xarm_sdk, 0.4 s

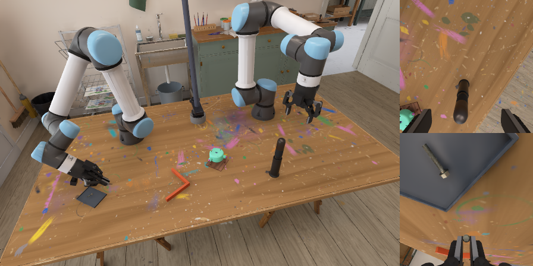R 425 -529 60, 12 66 -74, -99 9 -9, 8. L 520 324 313, -2 0 -100, 87 50 -1, 82. Camera 1172 -193 853, -77 13 -63, 21 98 -6
right.set_servo_cartesian([425.3, -529.3, 60.2, -173.4, 41.8, -90.5])
right.set_gripper_position(84)
left.set_servo_cartesian([520.4, 324.1, 313.0, -179.3, -0.7, 119.9])
left.set_gripper_position(815)

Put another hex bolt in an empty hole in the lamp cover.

right.set_servo_cartesian([427.4, -432.8, 78.9, -168.9, 29.7, -85.5])
right.set_gripper_position(56)
left.set_servo_cartesian([520.2, 324.4, 313.0, -179.3, -0.6, 120.0])
